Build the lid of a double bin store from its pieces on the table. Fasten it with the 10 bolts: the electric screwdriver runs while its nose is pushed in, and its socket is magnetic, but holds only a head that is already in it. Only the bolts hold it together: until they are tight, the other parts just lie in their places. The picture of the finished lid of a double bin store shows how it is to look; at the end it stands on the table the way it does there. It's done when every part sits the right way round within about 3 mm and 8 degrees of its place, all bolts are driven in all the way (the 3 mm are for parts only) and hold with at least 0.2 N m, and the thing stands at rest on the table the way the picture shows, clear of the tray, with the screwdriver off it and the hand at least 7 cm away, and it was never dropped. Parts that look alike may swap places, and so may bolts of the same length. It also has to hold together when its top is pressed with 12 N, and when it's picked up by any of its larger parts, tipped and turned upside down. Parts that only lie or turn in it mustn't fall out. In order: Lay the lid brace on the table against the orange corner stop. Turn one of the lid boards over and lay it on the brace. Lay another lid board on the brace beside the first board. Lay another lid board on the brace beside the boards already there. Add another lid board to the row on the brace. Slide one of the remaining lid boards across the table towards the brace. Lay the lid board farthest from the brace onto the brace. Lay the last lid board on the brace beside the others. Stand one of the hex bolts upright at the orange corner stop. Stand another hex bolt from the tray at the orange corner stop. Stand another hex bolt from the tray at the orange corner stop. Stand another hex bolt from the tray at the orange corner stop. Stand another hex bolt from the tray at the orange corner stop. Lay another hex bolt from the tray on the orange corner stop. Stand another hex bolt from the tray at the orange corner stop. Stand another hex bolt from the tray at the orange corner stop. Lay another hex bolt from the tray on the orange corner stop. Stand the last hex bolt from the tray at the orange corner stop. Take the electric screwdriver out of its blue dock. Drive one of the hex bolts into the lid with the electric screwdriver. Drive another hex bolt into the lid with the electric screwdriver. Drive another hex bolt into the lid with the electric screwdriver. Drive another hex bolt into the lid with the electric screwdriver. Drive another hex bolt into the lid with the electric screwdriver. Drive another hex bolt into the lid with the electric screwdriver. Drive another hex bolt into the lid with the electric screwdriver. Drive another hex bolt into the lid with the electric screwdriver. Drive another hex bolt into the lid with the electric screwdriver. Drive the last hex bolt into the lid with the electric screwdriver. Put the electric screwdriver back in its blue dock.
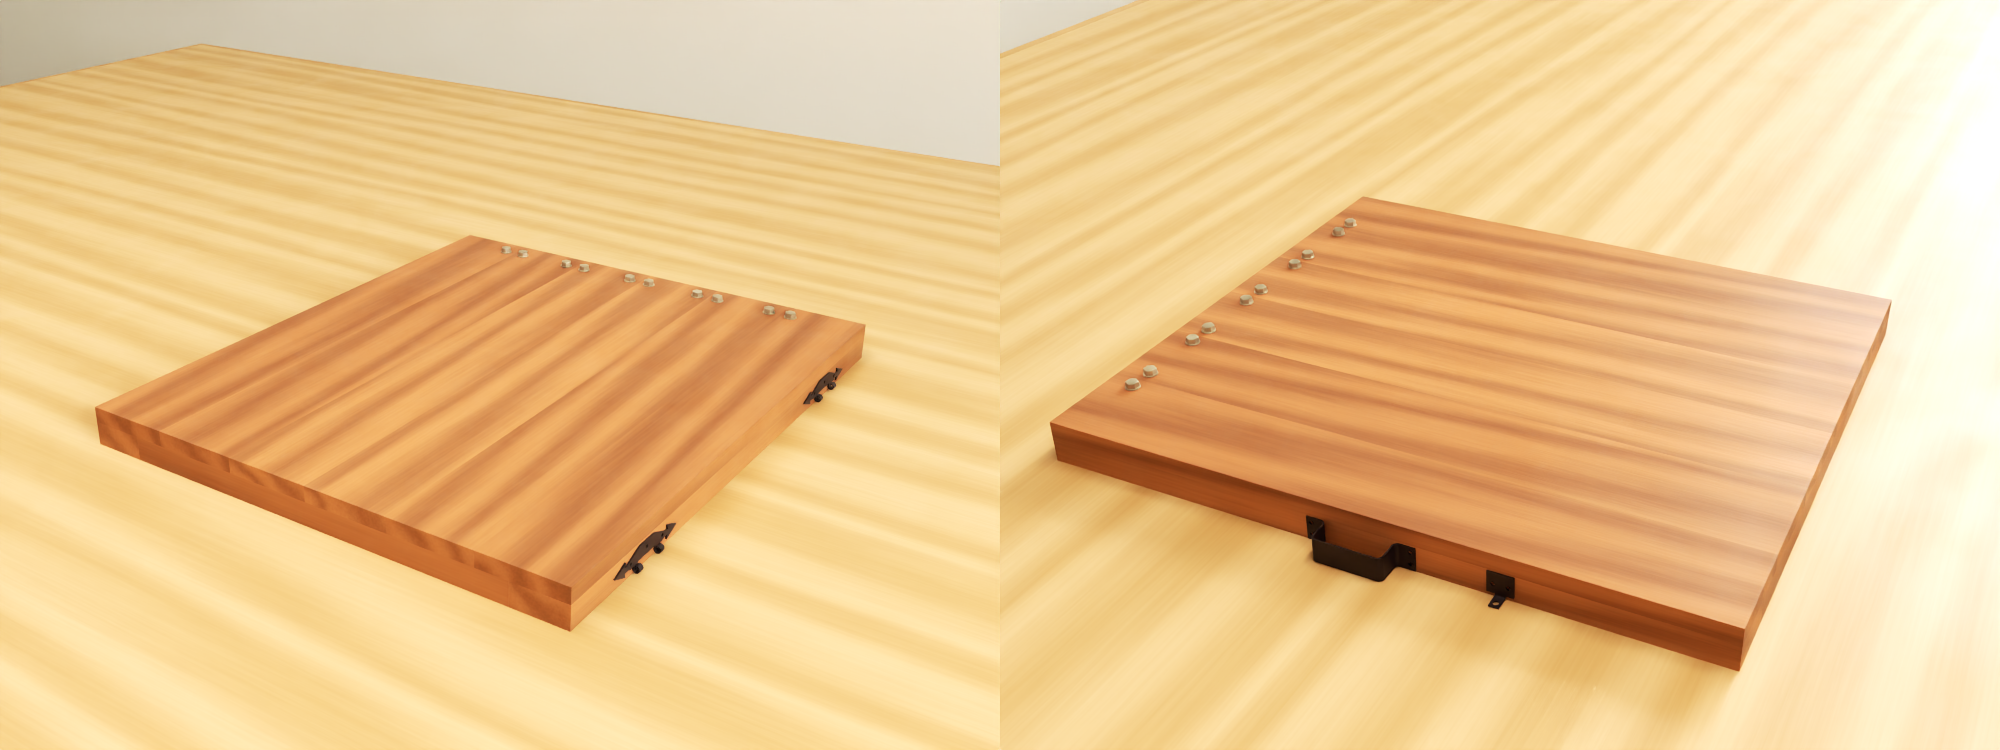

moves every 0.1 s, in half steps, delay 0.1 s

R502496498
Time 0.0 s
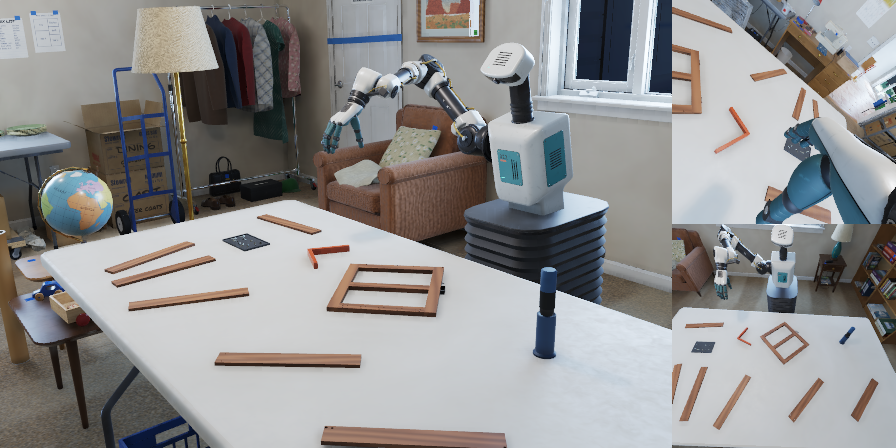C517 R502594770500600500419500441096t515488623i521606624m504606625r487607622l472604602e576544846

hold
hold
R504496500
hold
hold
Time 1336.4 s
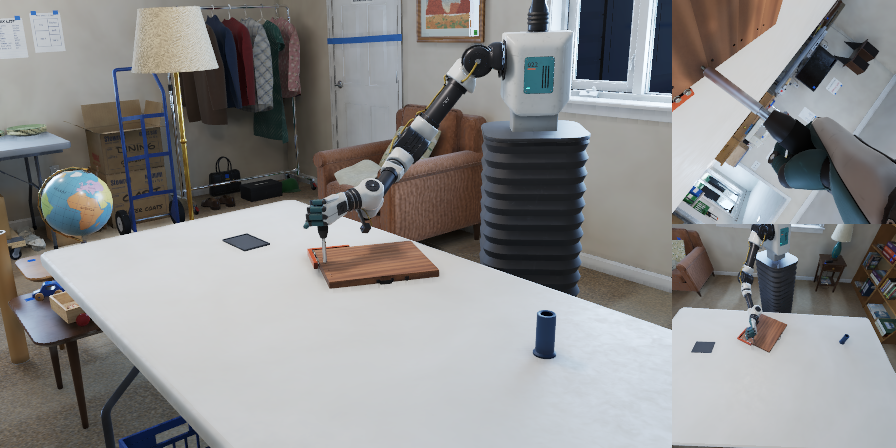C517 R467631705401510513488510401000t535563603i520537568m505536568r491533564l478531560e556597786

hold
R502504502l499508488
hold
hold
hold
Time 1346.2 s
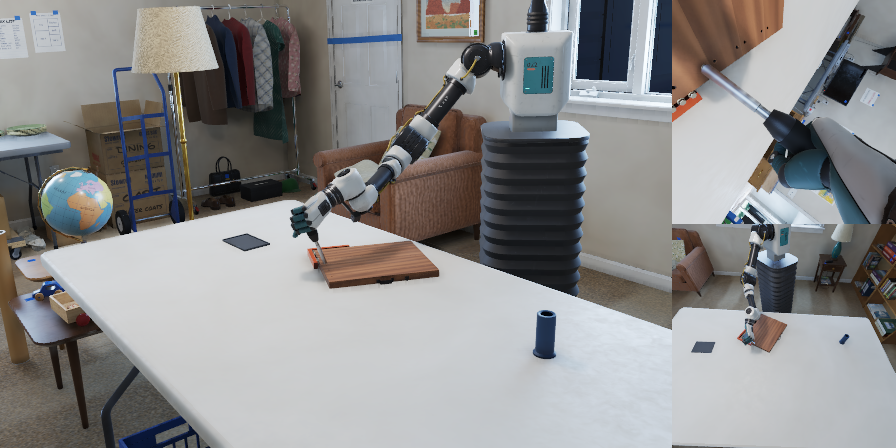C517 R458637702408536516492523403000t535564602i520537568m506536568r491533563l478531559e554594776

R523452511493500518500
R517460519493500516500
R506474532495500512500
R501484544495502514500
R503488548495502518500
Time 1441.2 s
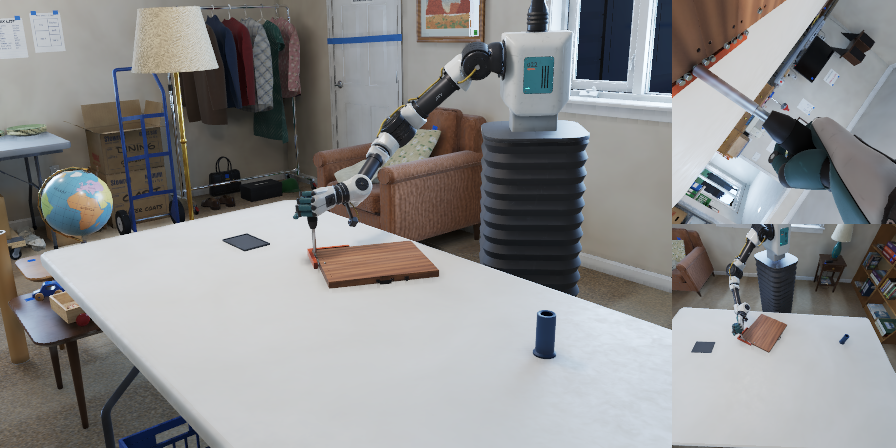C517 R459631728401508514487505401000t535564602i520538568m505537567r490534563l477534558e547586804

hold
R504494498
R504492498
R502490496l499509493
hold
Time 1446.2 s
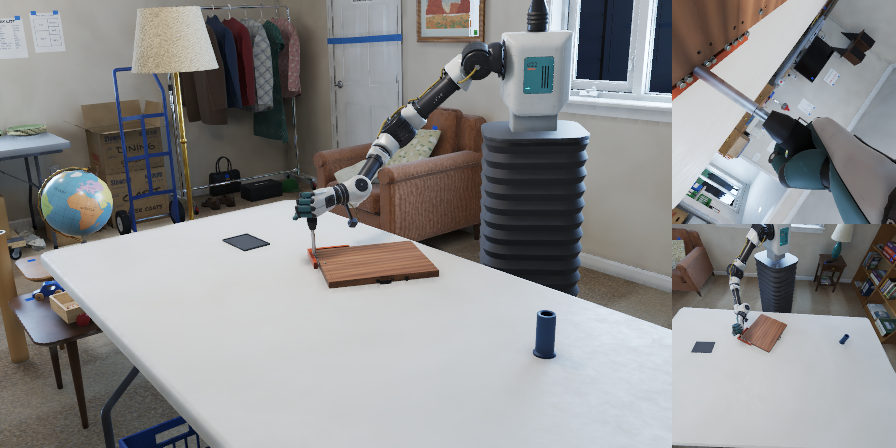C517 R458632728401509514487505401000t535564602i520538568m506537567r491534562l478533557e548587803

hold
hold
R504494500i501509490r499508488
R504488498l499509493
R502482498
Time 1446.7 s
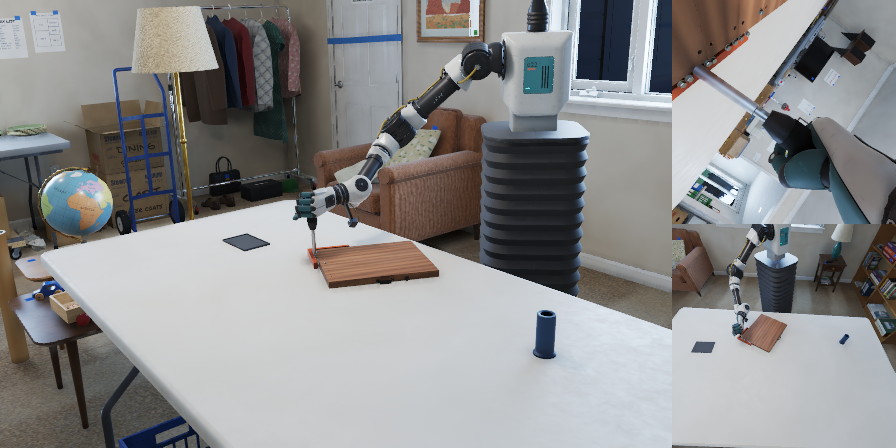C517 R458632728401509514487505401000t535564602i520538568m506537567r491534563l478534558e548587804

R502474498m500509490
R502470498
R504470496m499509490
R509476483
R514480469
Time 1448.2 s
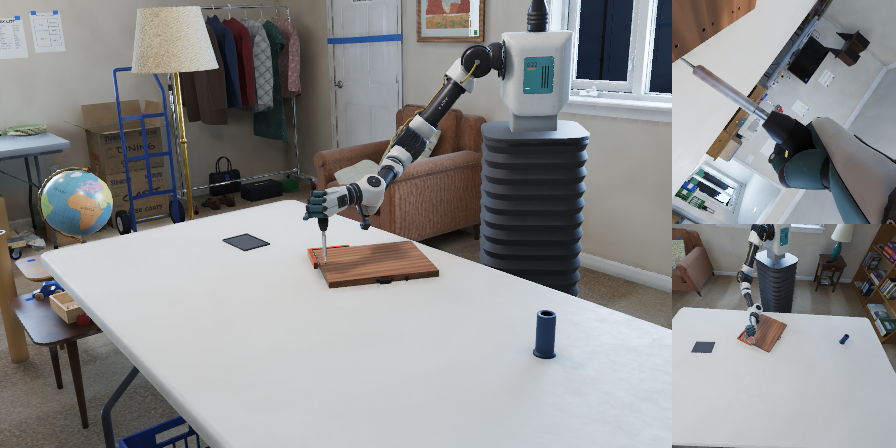C517 R468626703401507514486503401000t535564602i520538568m505537567r490534562l477533558e555597786

R504502496500498498500m501509490
hold
hold
R504494500l500509493
hold
hold
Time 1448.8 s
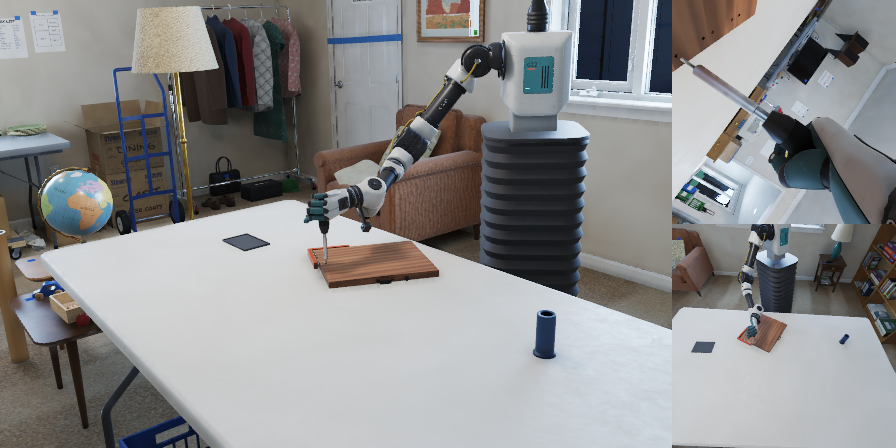C517 R468626702401507513487503401000t535564602i520538568m506537567r490534562l477533557e556597786

hold
Rm500509490
Ri501509490
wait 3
Rm499509490
hold
hold
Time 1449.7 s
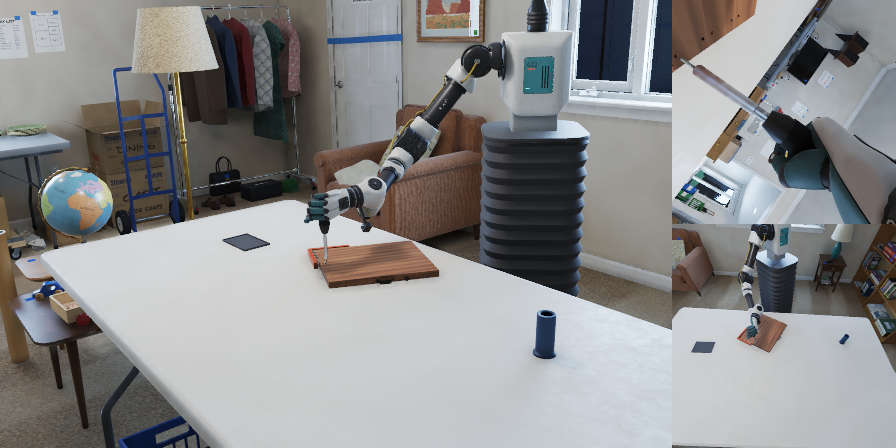C517 R468626702401507513487503401000t535564602i520538568m505537567r490534562l478533557e556597786

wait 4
Rm500509490
hold
hold
hold
Rm501509490
Rl499509494
R502496502
R500500502
R500502502
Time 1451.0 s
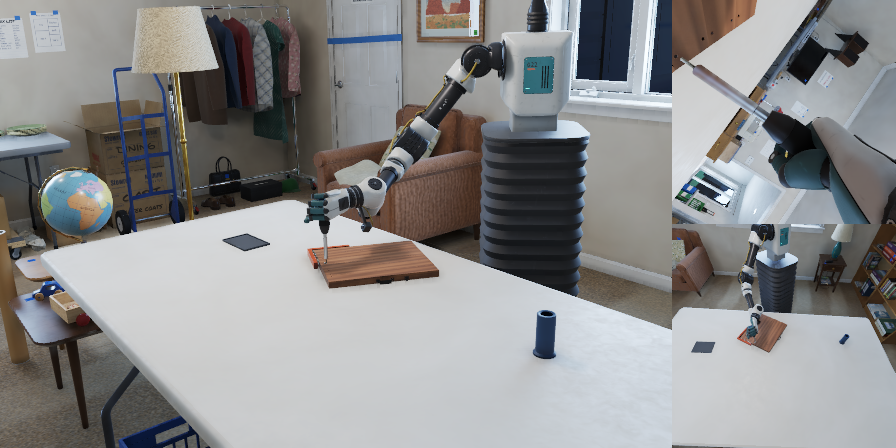C517 R468627702401507513487503401000t535564602i520538568m506537567r490534562l477533558e556597786

R502502500
R502500500
Rm500509490l500509493
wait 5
Rm499509490
hold
hold
hold
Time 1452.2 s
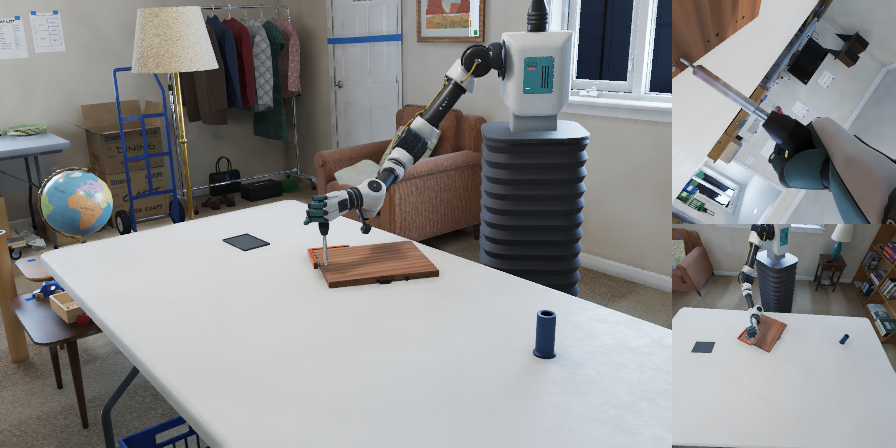C517 R468628702401507513487503401000t535564602i520538568m505537567r490534562l477533558e556597785

hold
hold
Rm500509490
R504496500
R504498500
hold
R502498502
Rm501509490
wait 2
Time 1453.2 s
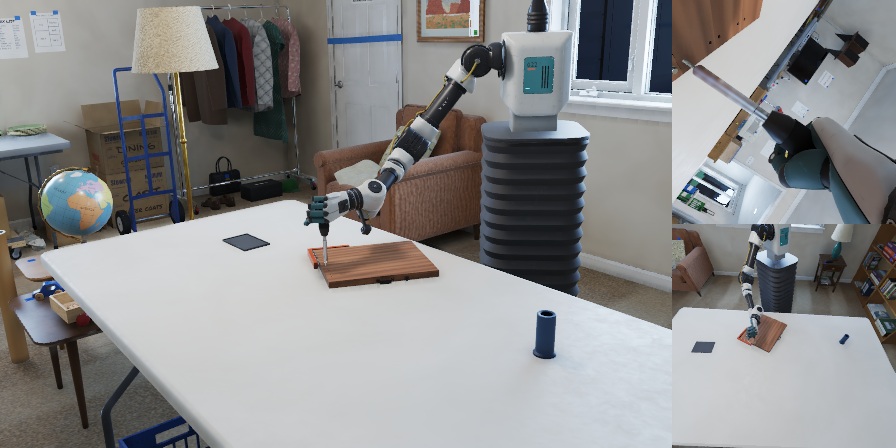C517 R468628702401507513487503401000t535564602i520538568m506537567r490534562l477533558e556597785

hold
hold
hold
hold
hold
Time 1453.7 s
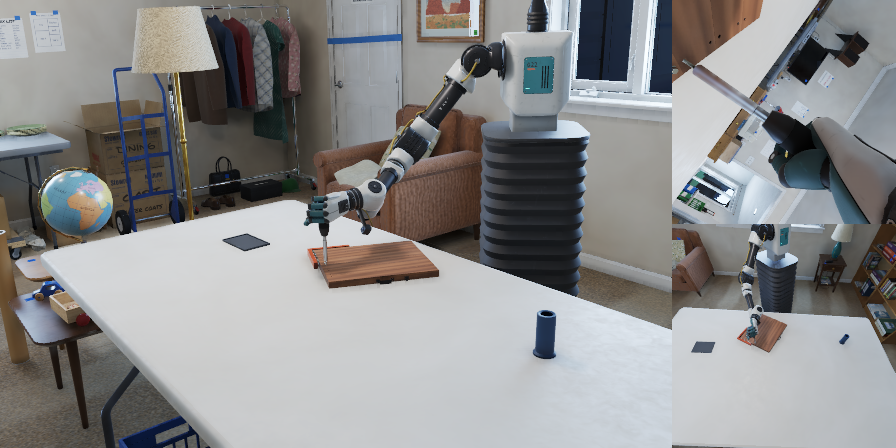C517 R468628702401507513487503401000t535564602i520538568m506537567r490534562l477533558e556597785

Rm500509490
hold
hold
hold
Rm499509490
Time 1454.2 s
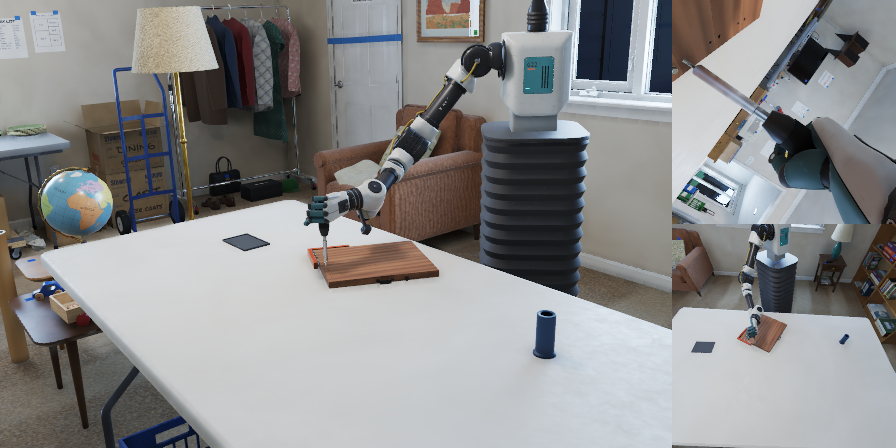C517 R468628702401507513487503401000t535564602i520538568m506537567r490534562l477533558e556597785

R504498502
R502502502
R500506502r500509489
R498506500
R500506500
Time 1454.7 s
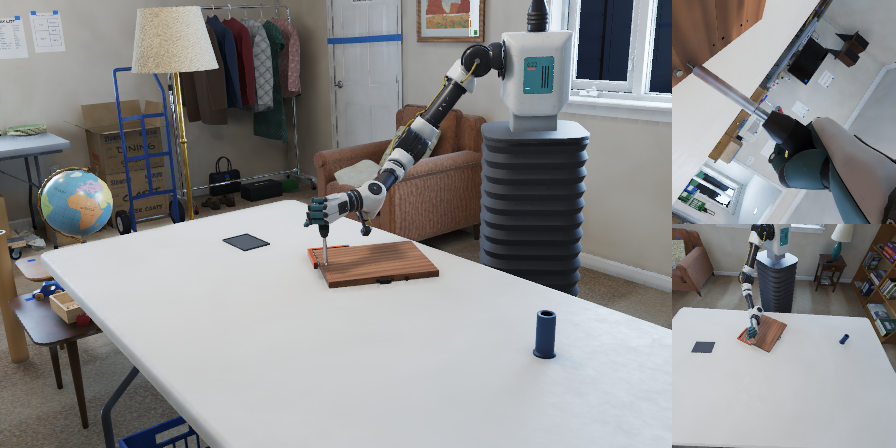C517 R468630702401507513487502401000t535564602i520538568m505537567r491534563l477533558e556597784

R502504502
R504506504m500509490
R504506504
hold
Rm501509490
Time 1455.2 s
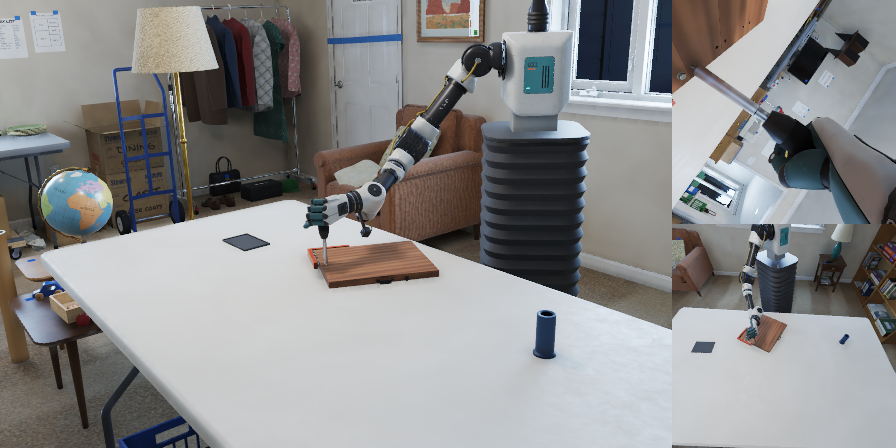C517 R468631702401508513487502401000t535564602i520538568m505537567r491534563l477534558e556597784

R504504500r499508488
hold
R504506502
hold
hold
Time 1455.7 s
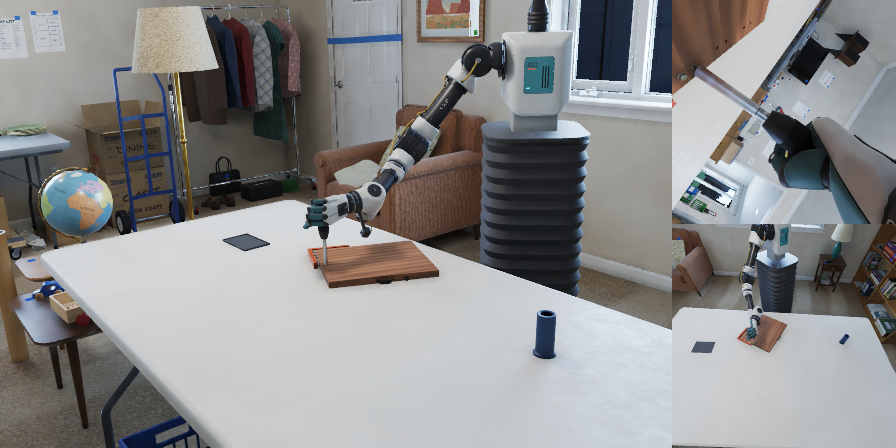C517 R467631702401508513487502401000t535564602i520538568m506537567r490534563l477534558e556597783

Ri502509490
hold
hold
Rm500509490
R504504500
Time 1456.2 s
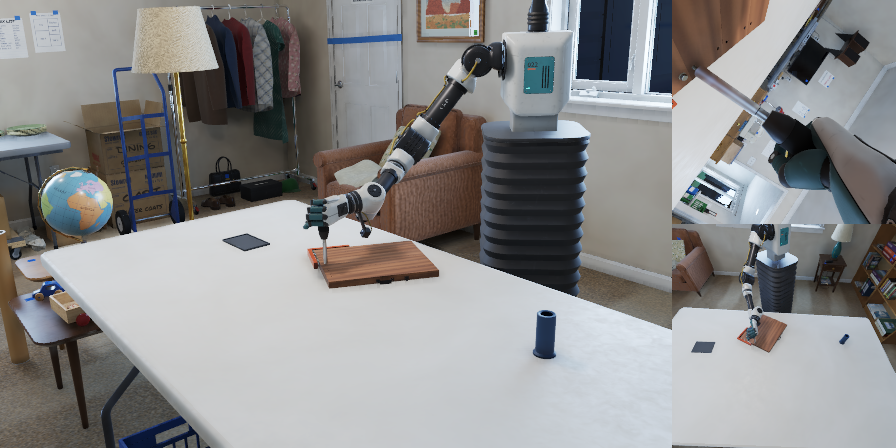C517 R467631702401508513487502401000t535564602i520538568m506537567r490534563l477533557e556597783

Ri501509490
hold
R504504502
Rr500508488
R504506502m499509490
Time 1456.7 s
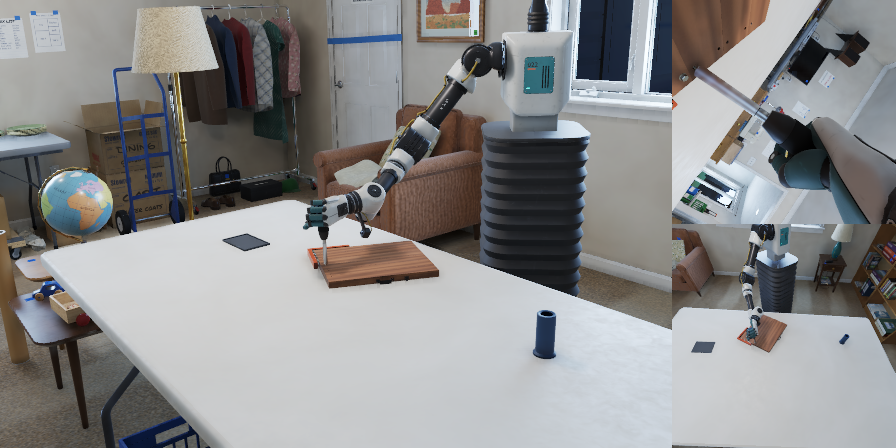C517 R467631702401509513487502401000t535564602i520538568m506537567r490534563l477534557e556597783

hold
hold
R504504500
hold
hold
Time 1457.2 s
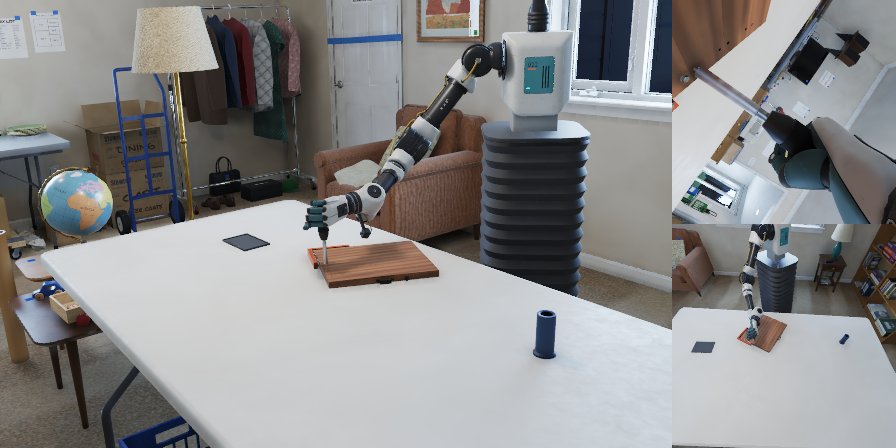C517 R467632702401509513487502401000t535564602i520538568m505537567r491534563l477534557e556597783

Rm500509490
R506504502
Rm501509490
R506506502
hold
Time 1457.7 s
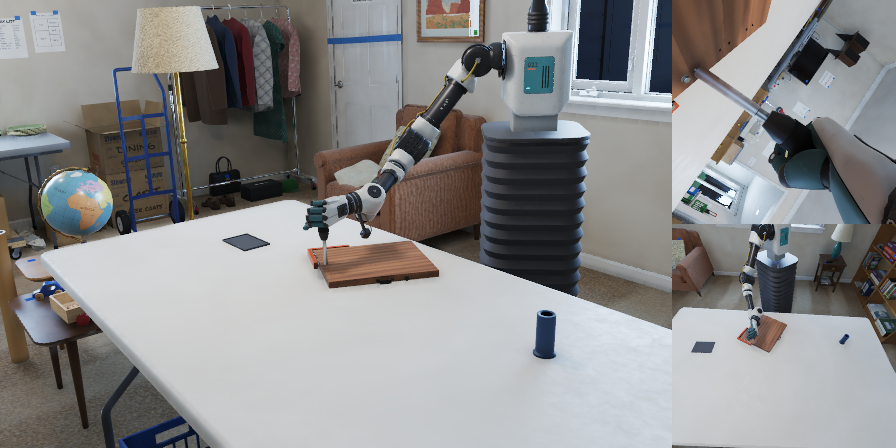C517 R467632702401509513487502401000t535564602i520538568m506537567r491534563l477534557e556597783

hold
hold
hold
hold
hold
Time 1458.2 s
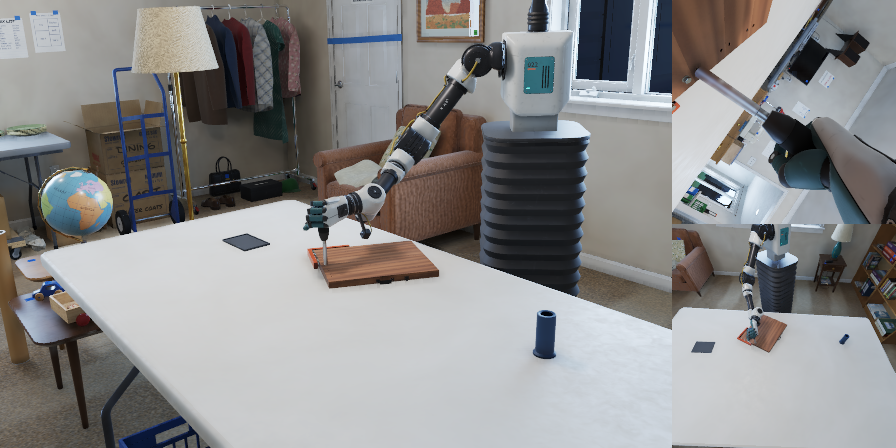C517 R467632702401508513487502401000t535564602i520538568m506537567r491534563l477534557e556597783

hold
R504506502
hold
hold
hold
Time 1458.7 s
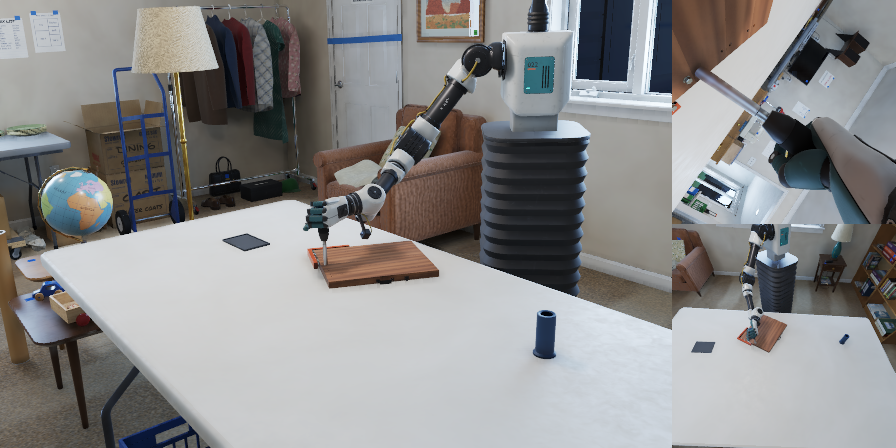C517 R467632702401508513487502401000t535564602i520538568m506537567r491534563l477534557e556597783

hold
Rm500509490
R506504500
Rr499508487
R504504500
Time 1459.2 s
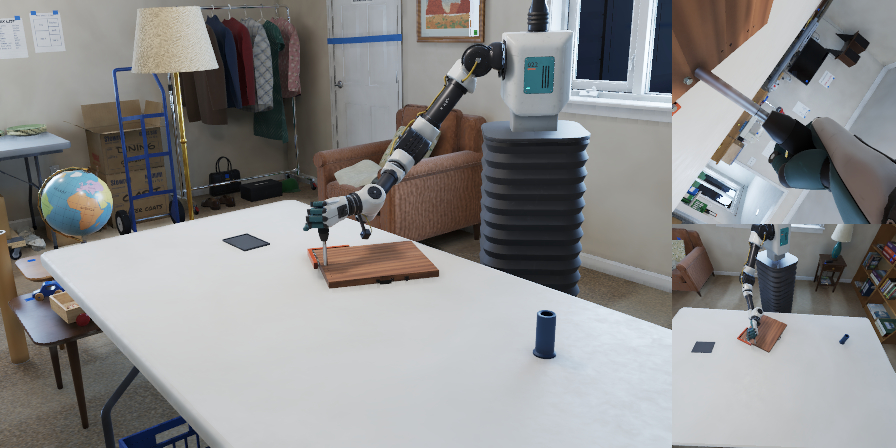C517 R467632702401508513487502401000t535564602i520538568m506537567r491534562l477534557e556597782

hold
hold
R504504502r499509489
hold
hold
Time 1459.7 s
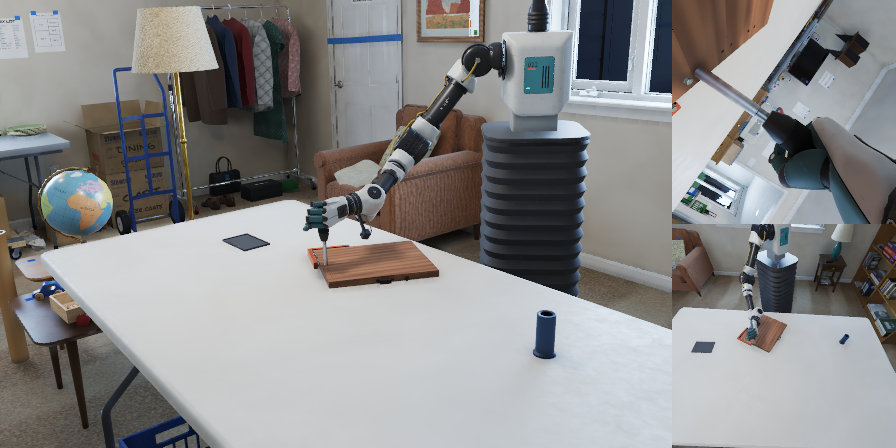C517 R467632702401509513487502401000t535564602i520538568m506537568r490534562l477534558e556597782

Rm499508490
hold
Rr500509489
hold
Rm500508490
Rr499509490l499509493
hold
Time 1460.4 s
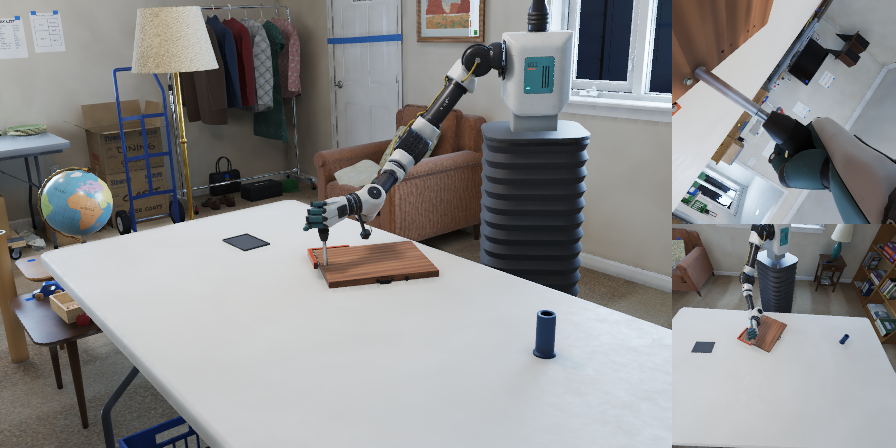C517 R467632702401509513487502401000t535564602i520538568m505537568r491534562l477534558e556597782

hold
Rm501508489
Rr500509490
hold
hold
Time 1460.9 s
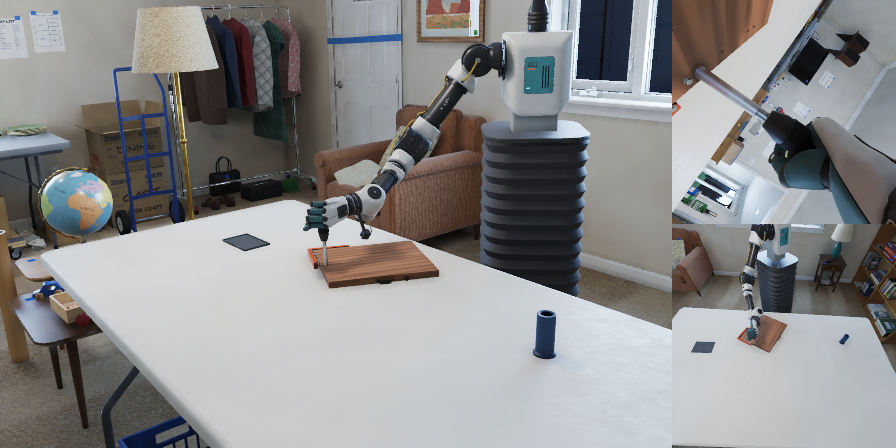C517 R467632702401509513487502401000t535564602i520538568m506537567r491534562l477534557e556597782

R502504500502500498500
R494504494505500490500
R483506491509500481500
R475510490510502473500l500509493
R471514490510502469500
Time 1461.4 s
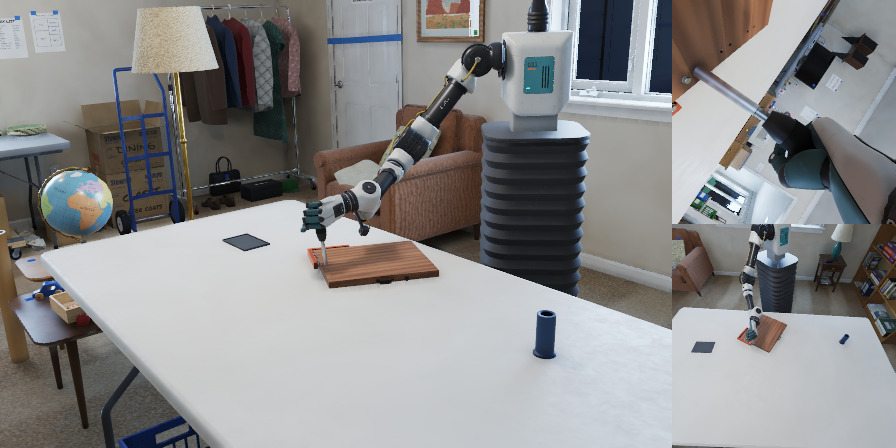C517 R464634701403520514487508401000t535564602i520538568m506537567r491534562l477534558e555596780

R469518490510500467500
R471518490510500469500
R475518492510500469500
R486512493508500475500m500508490
R496502496
